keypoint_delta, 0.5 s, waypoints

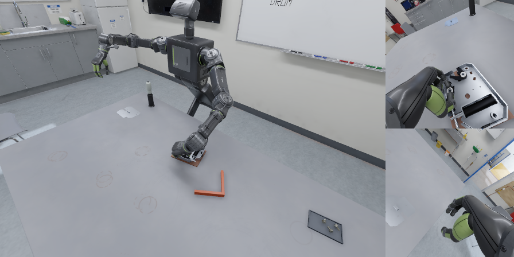R -595 471 1159, 0 100 0, -45 0 -89, 37, tips 15 21 124, 24 73 125, 6 73 125, -10 40 66, -21 39 59. L -34 692 638, 14 97 20, 90 -4 -44, 4, tips 18 -34 106, 19 -60 108, 6 -45 63, -10 -43 56, -22 -42 51. Base. Camera 714, 1 63 78, 100 -2 0

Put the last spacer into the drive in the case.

R500500500502500504498500496t500499500i500501501m500500500r500501499l500500500 L499503500497500502505499498t501488494i502511494m500501501r500502501l501501500 B500500500
